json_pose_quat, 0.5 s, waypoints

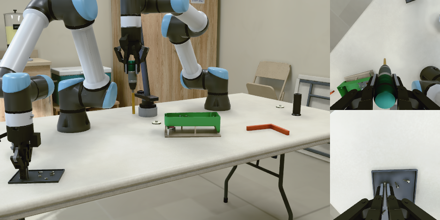R 565 -733 28, 0 -1 -100, -87 49 0, 4. L 420 -290 307, 1 0 -100, -71 -71 -1, 33. Camera 1699 -909 452, -84 50 -21, 51 86 0
{"right": {"position": [0.565, -0.733, 0.028], "rotation": [0.002, 0.503, -0.864, 0.002], "gripper": 0.004}, "left": {"position": [0.420, -0.290, 0.307], "rotation": [0.001, -0.924, 0.383, -0.007], "gripper": 0.033}}

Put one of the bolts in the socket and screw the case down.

{"right": {"position": [0.565, -0.732, 0.028], "gripper": 0.000}, "left": {"gripper": 0.023}}
